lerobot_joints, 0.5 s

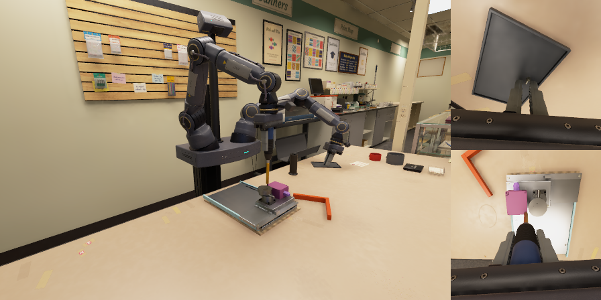R joints -17 36 -6 86 -18 63 15, 513 -136 994, 0 0 -100, 11 -99 0, 32. L joints 56 58 32 69 -37 69 -135, 441 461 779, -17 -31 -94, 89 -46 0, 10. Torso joints 530. Base. Camera 997 -693 1163, -78 58 -24, 60 80 -4
{"right_j1.pos": -17.2, "right_j2.pos": 36.0, "right_j3.pos": -6.0, "right_j4.pos": 86.4, "right_j5.pos": -17.7, "right_j6.pos": 62.8, "right_j7.pos": 14.8, "right_grip.pos": 29, "left_j1.pos": 56.0, "left_j2.pos": 58.4, "left_j3.pos": 32.2, "left_j4.pos": 68.7, "left_j5.pos": -36.6, "left_j6.pos": 69.2, "left_j7.pos": -135.2, "left_grip.pos": 9, "t1.pos": 529.8, "forward.pos": 0.0, "left.pos": 0.0, "turn_left.pos": 0.0}

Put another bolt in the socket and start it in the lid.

{"right_j1.pos": -17.1, "right_j2.pos": 36.1, "right_j3.pos": -6.0, "right_j4.pos": 86.8, "right_j5.pos": -17.7, "right_j6.pos": 62.3, "right_j7.pos": 15.0, "right_grip.pos": 20, "left_j1.pos": 55.9, "left_j2.pos": 58.4, "left_j3.pos": 32.2, "left_j4.pos": 68.7, "left_j5.pos": -36.6, "left_j6.pos": 69.2, "left_j7.pos": -135.2, "left_grip.pos": 9, "t1.pos": 529.9, "forward.pos": -0.1, "left.pos": 0.1, "turn_left.pos": 0.0}
